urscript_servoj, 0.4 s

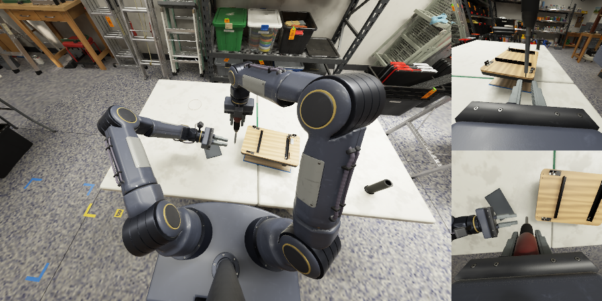R joints -37 44 -12 77 -10 69 32, 501 2 295, 1 1 -100, -1 -100 -1, 35. L joints 27 66 18 86 44 59 38, 499 54 137, -2 -97 -23, -100 2 -1, 19. Torso joints 560. Base. Camera 42 9 799, 52 5 -85, 10 -100 0
servoj([-0.6456, 0.7641, -0.2153, 1.3443, -0.1767, 1.2079, 0.5578]) # right
rq_move(175) # right
servoj([0.4774, 1.1597, 0.3128, 1.5080, 0.7658, 1.0307, 0.6623]) # left
rq_move(211) # left
set_torso([0.560])
set_base([0.000, 0.000, 0.0000])

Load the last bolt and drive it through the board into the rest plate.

servoj([-0.5018, 0.6713, -0.2416, 1.3964, -0.2009, 1.1966, 0.3913]) # right
rq_move(254) # right
servoj([0.1322, 1.0472, 0.1600, 1.4899, 0.6510, 0.8093, 0.9352]) # left
rq_move(235) # left
set_base([0.000, 0.000, 0.0001])
